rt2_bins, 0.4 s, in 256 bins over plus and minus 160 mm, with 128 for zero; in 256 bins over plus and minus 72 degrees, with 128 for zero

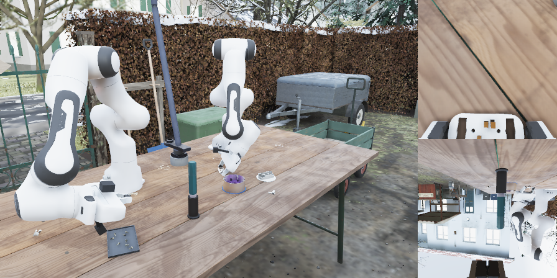R 466 -571 941, 18 96 -23, -98 18 -1, 2. L 265 67 783, -35 -48 -80, -80 59 -1, 80. Camera 1232 -954 1387, -69 66 -30, 69 72 0

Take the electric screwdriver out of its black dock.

0 128 128 128 128 128 128 255 138 135 151 127 127 125 0
